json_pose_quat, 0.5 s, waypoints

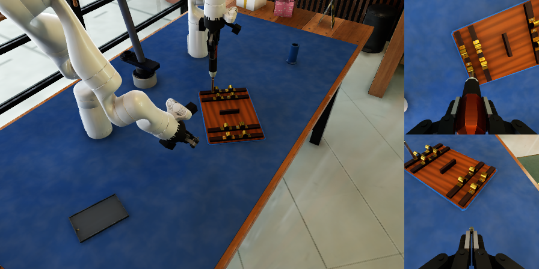R 435 -265 864, 16 62 -77, 97 -24 1, 2. L 288 90 962, -1 1 -100, 34 -94 -1, 30. Camera 875 -877 1617, -40 60 -70, 83 55 0
{"right": {"position": [0.435, -0.265, 0.864], "rotation": [0.207, -0.739, -0.582, -0.268], "gripper": 0.002}, "left": {"position": [0.288, 0.090, 0.962], "rotation": [0.005, -0.985, -0.173, 0.006], "gripper": 0.030}}

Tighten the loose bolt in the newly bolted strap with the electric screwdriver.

{"right": {"position": [0.435, -0.264, 0.864], "gripper": 0.000}, "left": {"position": [0.288, 0.090, 0.954], "rotation": [0.008, -0.985, -0.173, 0.006], "gripper": 0.000}}
